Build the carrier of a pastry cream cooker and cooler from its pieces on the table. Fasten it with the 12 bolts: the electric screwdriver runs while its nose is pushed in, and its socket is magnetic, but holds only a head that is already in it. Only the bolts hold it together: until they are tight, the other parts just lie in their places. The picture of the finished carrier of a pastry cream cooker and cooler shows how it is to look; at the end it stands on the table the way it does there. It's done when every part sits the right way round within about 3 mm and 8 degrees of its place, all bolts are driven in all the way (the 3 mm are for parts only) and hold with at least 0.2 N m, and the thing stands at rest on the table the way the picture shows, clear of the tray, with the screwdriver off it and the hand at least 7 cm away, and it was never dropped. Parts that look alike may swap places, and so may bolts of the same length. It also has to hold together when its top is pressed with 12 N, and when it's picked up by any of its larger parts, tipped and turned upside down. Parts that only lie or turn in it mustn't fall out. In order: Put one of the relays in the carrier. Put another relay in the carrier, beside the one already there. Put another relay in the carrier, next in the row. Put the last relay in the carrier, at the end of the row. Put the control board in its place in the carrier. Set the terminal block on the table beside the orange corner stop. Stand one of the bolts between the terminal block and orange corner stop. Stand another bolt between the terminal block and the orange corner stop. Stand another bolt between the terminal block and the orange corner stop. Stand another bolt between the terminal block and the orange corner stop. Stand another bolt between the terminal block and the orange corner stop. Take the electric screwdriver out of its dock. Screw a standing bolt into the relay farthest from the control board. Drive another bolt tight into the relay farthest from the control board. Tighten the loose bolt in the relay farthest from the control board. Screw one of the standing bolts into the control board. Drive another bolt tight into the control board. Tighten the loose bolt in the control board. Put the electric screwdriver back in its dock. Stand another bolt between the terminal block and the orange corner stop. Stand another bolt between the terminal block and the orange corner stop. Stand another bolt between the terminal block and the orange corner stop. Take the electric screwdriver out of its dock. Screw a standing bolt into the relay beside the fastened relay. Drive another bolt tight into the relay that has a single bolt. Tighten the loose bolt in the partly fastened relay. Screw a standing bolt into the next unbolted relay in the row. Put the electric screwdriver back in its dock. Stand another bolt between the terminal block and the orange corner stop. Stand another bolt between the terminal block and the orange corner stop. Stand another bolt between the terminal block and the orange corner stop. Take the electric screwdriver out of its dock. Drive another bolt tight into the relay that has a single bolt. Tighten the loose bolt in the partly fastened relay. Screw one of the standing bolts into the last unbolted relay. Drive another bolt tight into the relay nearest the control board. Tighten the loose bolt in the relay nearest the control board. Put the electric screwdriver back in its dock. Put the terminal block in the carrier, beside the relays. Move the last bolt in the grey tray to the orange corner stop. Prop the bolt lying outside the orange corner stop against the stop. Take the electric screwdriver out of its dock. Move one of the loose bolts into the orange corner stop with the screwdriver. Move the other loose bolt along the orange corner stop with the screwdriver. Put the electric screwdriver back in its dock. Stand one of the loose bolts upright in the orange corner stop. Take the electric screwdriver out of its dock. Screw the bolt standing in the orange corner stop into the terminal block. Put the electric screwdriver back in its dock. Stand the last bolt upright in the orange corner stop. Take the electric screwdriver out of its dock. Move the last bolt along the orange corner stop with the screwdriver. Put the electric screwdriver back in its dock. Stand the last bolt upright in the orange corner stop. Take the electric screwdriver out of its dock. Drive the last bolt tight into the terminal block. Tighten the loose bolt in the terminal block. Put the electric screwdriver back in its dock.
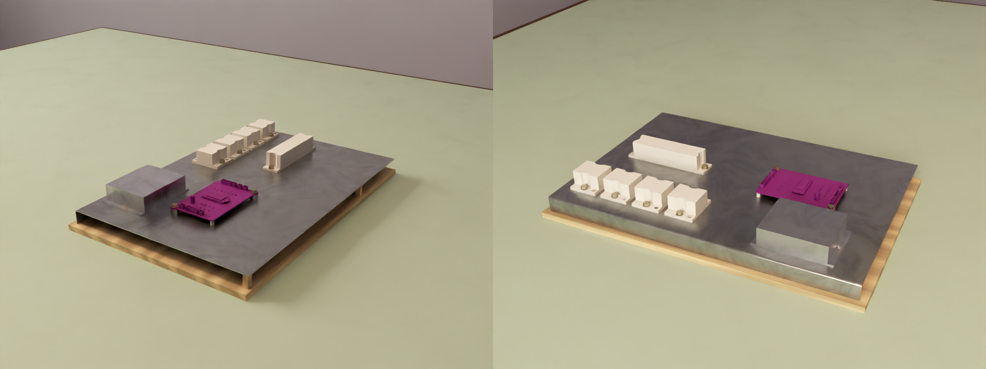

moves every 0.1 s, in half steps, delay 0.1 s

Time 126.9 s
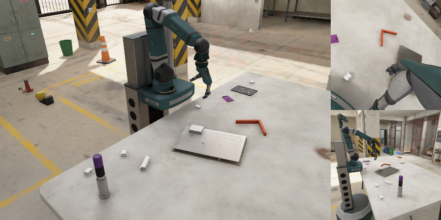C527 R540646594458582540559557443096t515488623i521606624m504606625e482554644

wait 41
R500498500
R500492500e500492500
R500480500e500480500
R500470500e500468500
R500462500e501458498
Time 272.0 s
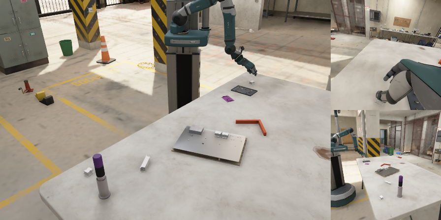C527 R648679715546585526549500413020t515522624i515571625m506543574e593549732

R500550500
R500540500
R499530498
R499524498
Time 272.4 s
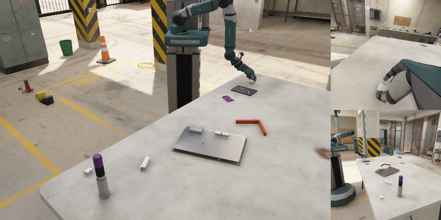C527 R648688715546585526549500413020t515522624i515571625m506543574e596558731

R499518498
hold
hold
R497500500
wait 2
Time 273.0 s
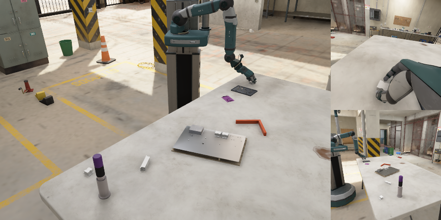C527 R648690715546585526549500413020t515522624i515571625m506543574e596560730

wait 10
Rt500504500i500496500
hold
Rt500504500i500496500
Rt500504500i500495500
hold
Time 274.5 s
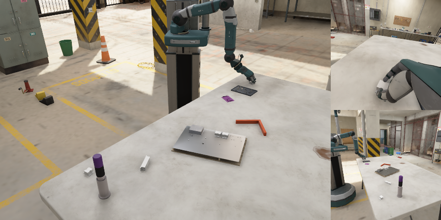C527 R648690715546585526549500413014t515526624i515568625m506543574e596560730

Rt500503500i500495500
Rt500503500i500495500
Rt500503500i500495500
Rt500503500i501495500
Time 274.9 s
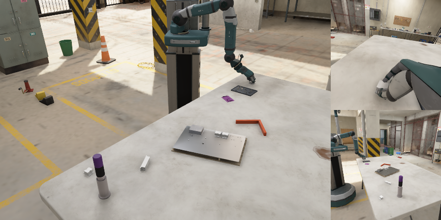C527 R648690715546585526549500413008t515530624i515563626m506543574e596560730

Rt500502499i500497499
Rt501506499i501494498m500500497
Rt501506498
Rt501507498i501493498m500500497
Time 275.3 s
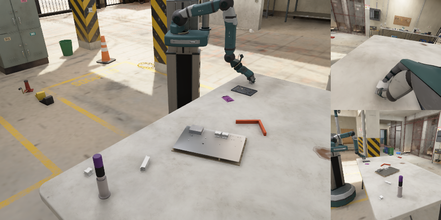C527 R648690715546585526549500413007t515530624i515561625m506544573e596560730

Rm500500497
Rm500500497
Rm500500497
Rm500500497
Rm500500497
Rm500500497
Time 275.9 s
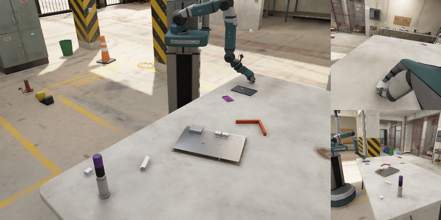C527 R648690715546585526549500413007t515530624i515561625m506544567e596560730

Rm500500497
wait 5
Rm500501500
hold
R499488498
R499470498498500501500
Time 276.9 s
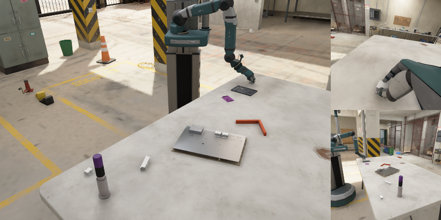C527 R648690715546585526549500413007t515530624i515561625m506545565e596559730

R494460489494492512500
R487460477487480528500
R479468468483470539500
R476478463482464545500t500506499
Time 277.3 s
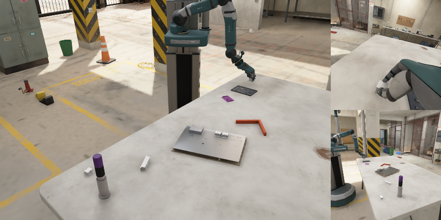C527 R646683712535591524555501416007t515531624i515561625m506545565e593551730

R474484462484458547500
R471488461488456546500
R468490464491454543500
R468490464495452542500
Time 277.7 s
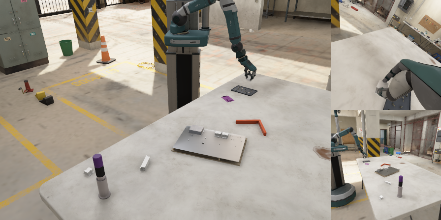C527 R639680704496598518575514435007t515530624i515561625m506545565e587543728

R470492465499450540500
R468492467503448539500
R465492466506446536500
R462490466509446534500
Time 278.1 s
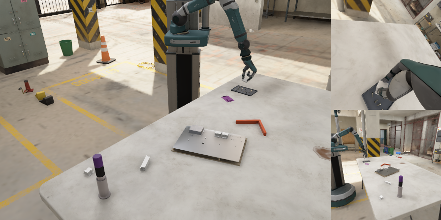C527 R630678696462592508586538466007t515531624i515561625m506545565e585544725

R461492467512446531500
R461496467517446530500
R458496467520446528500
R458494470524446524500
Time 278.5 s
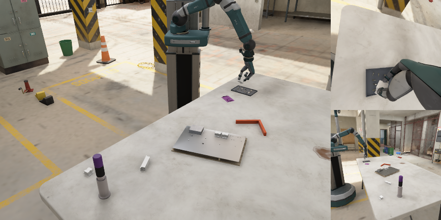C527 R620676688439579493578561511007t515531624i515561625m506545565e584550718

R456490471528446521500
R456490471531446519500
R456490471534448516500
R456488474538450513500
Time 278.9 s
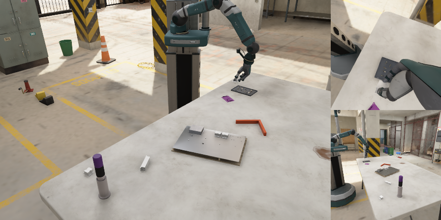C527 R611674681433572484559565548007t515531624i515561625m506545565e584555714

R453488474542452510500
R453488474543454506500
R453488474545458502500
R452486472548460500500
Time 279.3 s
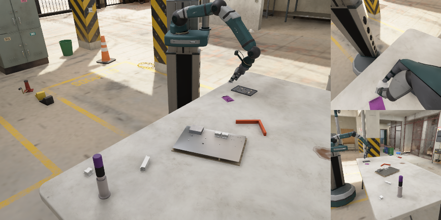C527 R601671675435573481530548582007t515531624i515561625m506545565e581563707

R455486472550464495500
R460488473546470494500t501506498
R468492479539476491500
R476494486528484493500
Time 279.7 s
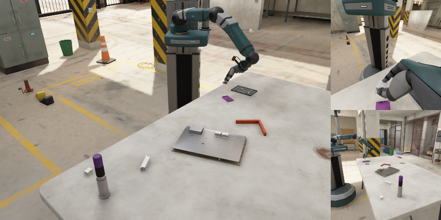C527 R589668668442581494504510599007t515531624i516561625m506545565e575575699

R487496493517492496500t501506499
hold
hold
hold
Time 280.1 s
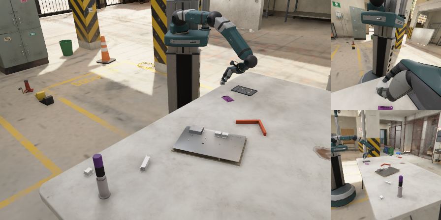C527 R587668666445583500498499600007t515531624i516561625m506545565e574578698

hold
hold
hold
hold
R501500502 B503500503
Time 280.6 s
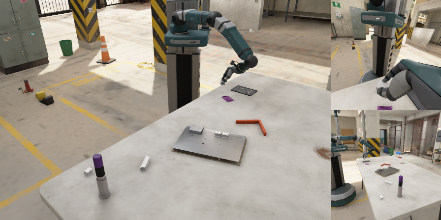C527 R587668666444583500499499600007t515531624i515561625m506545565e574578698

R507500505500498500500 B510500510
R515500509500496500500 B519500518
R521500511500494500500 B528501526
R525500513500494500500 B536501534
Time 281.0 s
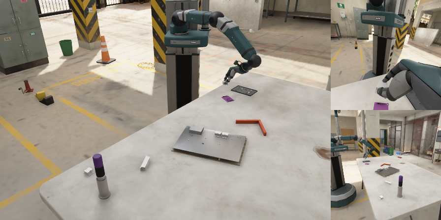C527 R594667664445583495491499600007t515531624i515561625m506545565e579578694

R523502515500492500500 B543502540
R520502515500494500500 B550502546
R517500515500494500500 B556503552
R514500513500494500500 B561503556
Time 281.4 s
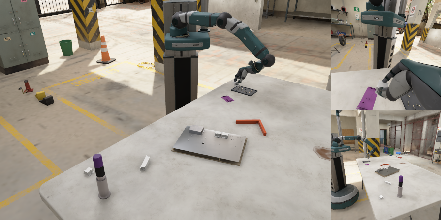C527 R611668658447583485472499596007t515531624i515561625m506545565e591578685

R514500513500496500500 B564503559
R510500511500496500500 B567504562
R507500510 B569504565
R505500509500498500500 B570504565
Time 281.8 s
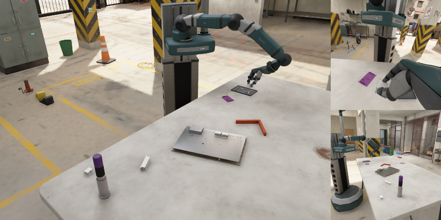C527 R629668651450583475454499589007t515531624i516561625m506545565e601579675

R503500503 B569504564
B567504563
R500500498 B565504561
R497500494 B562504557
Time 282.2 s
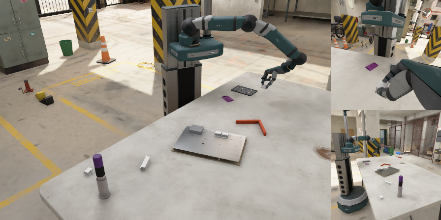C527 R649668645456583465437499578007t515531624i516561625m506545565e618579663

R497500490500502500500 B557503551
R495498486500504500500 B551503546
R494498482500504500500 B544502541
R496500482500504500500 B537502533
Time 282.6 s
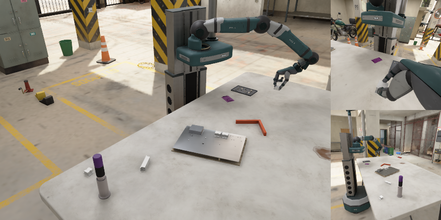C527 R666668639461583460427499568007t515531624i516561625m506545565e633579653

R495500478500506500500 B529502526
R494500475500506500500 B521501518
R492498473500508500500 B512501509
R491498471500508500500 B504501507
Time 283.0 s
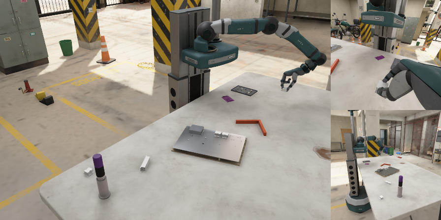C527 R673668633462583459425499567007t516531624i516561625m506545565e641579646

R495498485 B500501517
R502498516500496498500 B499501535
R511500546498490500500 B500501549
R510500552498488500500 B500501553
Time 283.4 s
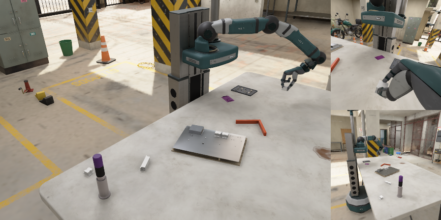C527 R676668644467583456419499559007t516531624i516561625m506545565e643579653

R504500533 B500501547
R498498500500500500500 B500501532
R497500464500508500500
R498500443502512501500t500506498
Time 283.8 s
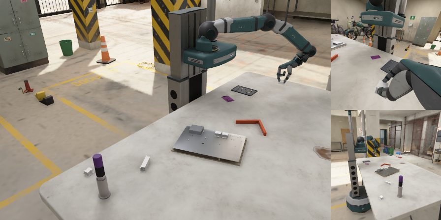C527 R678668659472583452414500550007t516531624i516561625m506545565e644579664

R498500445502512501500
R497500468
R497500489
hold
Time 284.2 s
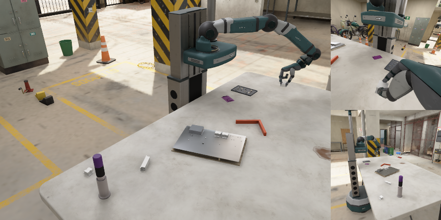C527 R677668650469583455417499555007t515531624i515561625m506545565e644578658

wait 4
R500500500500500500500 B500500500
hold
hold
E495499
E480498
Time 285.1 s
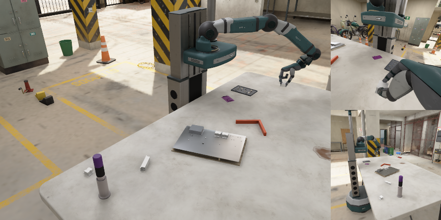C527 R677668650469583454417499555007t515531624i515561625m506545565e644578658

E455497
E427495
E398493
E373491
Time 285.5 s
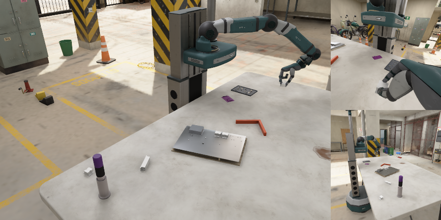C527 R677668650469583454417499555007t515531624i515561625m506545565e644578658

E354490
E340489
E334489
E334489
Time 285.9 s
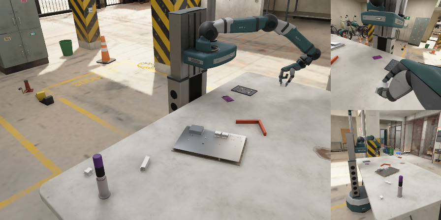C527 R677668650469583454417499555007t515531624i515561625m506545565e644578658

E341490
E355490
E375492
E400493
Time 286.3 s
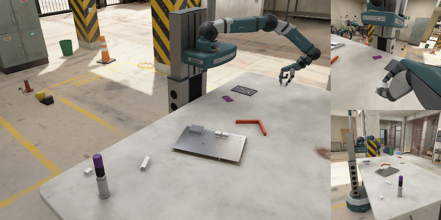C527 R677668650469583454417499555007t515531624i515561625m506545565e644578658

E429495
hold
Rt501506499
hold
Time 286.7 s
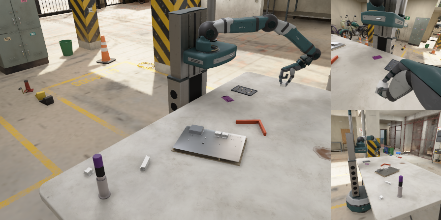C527 R677668650469583454417499555007t515531624i515561625m506545565e644578658

hold
hold
hold
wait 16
R498500498i501494498
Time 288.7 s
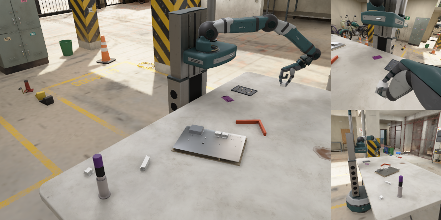C527 R677668650469583454417499555007t515531624i515561625m506545565e644578658

R494500476500506500500
R491502448500512500500
R489504420500520498500
R486506404500524498500
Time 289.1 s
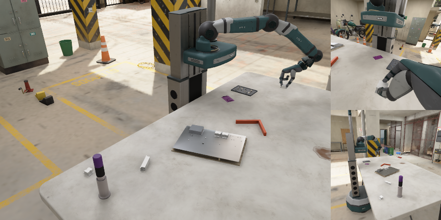C527 R675668640465583457422499562007t515531624i516560625m506545565e644577650

R480506400500526500500
R474504402500526500500
R467502403498526498500
R463500405498526498500
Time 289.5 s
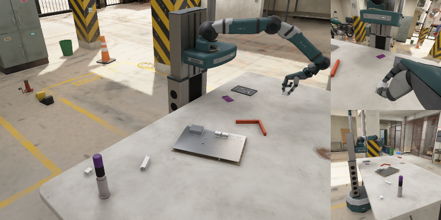C527 R669669618458584465436500577007t515531624i516560625m506545565e641576634

R457498407500526500500
R451496411500526500500
R449498415498526500500
R447498417498526500500
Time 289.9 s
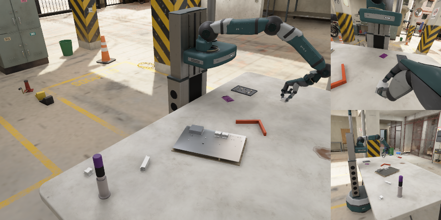C527 R660669600453584472450500587007t515531624i516560625m506545565e637574622

R443500419500524500500
R439498421500526500500
R435498425498526500500
R435500427498526500500
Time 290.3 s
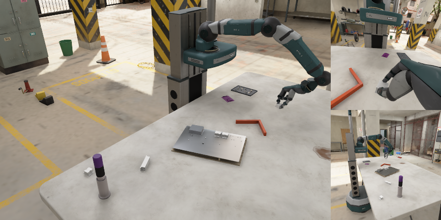C527 R645669580448584483470501595007t515531624i516560625m506545565e627572604

R435498427498526500500
R433498429498526500500
R429500433498526500500
R425502437498526500500
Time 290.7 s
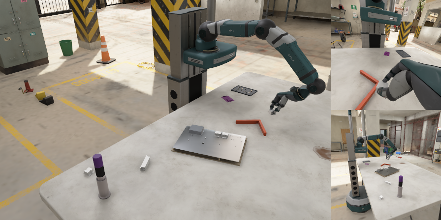C527 R631669566446584492488502599007t515531624i516560625m506545565e619572595

R421502439500526500500
R419502439500526500500
R417502443498526500500
R417504451498526500500
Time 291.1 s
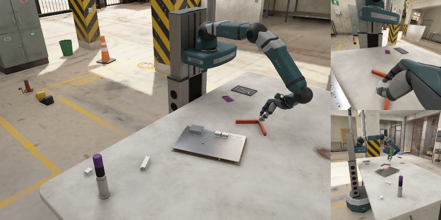C527 R610669551446584504510502599007t515531624i516560625m506545565e602574582

R415512457498524500500
R411520461500524500500
R409522467500524500500
R412524473498524502500
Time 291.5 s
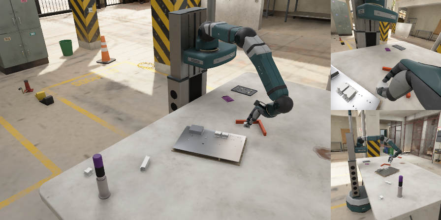C527 R590673542447584514529502596007t515531624i516560625m506545565e588578574

R430530479498520502500
R452536485498514500500i500495499
R476534494
R494526500500502500500i501495499
